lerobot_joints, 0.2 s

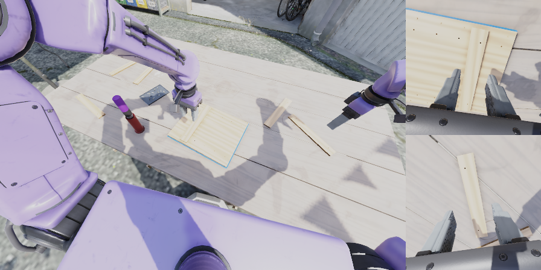R joints 131 59 43 82 80 100 122, 539 -434 892, 0 0 -100, -65 76 0, 58. L joints 160 -1 15 113 10 -54 15, 448 147 886, 0 -1 -100, 30 95 -1, 41. Torso joints 626. Base. Camera 115 15 1326, 49 11 -86, 22 -97 0
{"right_j1.pos": 130.8, "right_j2.pos": 59.0, "right_j3.pos": 42.8, "right_j4.pos": 82.2, "right_j5.pos": 80.5, "right_j6.pos": 99.5, "right_j7.pos": 122.2, "right_grip.pos": 62, "left_j1.pos": 159.5, "left_j2.pos": -1.4, "left_j3.pos": 15.3, "left_j4.pos": 113.4, "left_j5.pos": 9.7, "left_j6.pos": -54.2, "left_j7.pos": 15.3, "left_grip.pos": 44, "t1.pos": 626.2, "forward.pos": 0.0, "left.pos": 0.0, "turn_left.pos": 0.0}

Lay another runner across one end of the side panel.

{"right_j1.pos": 127.4, "right_j2.pos": 59.8, "right_j3.pos": 43.1, "right_j4.pos": 83.2, "right_j5.pos": 80.9, "right_j6.pos": 95.2, "right_j7.pos": 124.7, "right_grip.pos": 62, "left_j1.pos": 159.5, "left_j2.pos": -1.4, "left_j3.pos": 15.3, "left_j4.pos": 113.4, "left_j5.pos": 9.7, "left_j6.pos": -54.2, "left_j7.pos": 15.3, "left_grip.pos": 44, "t1.pos": 626.2, "forward.pos": 0.0, "left.pos": 0.0, "turn_left.pos": 0.0}
